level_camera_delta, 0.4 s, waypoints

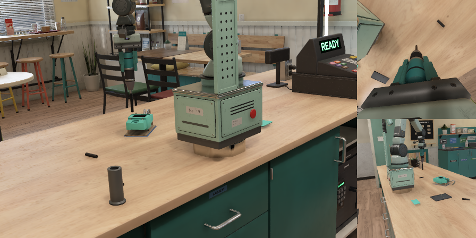R -195 248 1700, 0 100 0, -99 0 -16, 36. Camera 552, -1 26 97, 100 5 0

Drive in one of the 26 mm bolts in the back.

R517523635500538500464
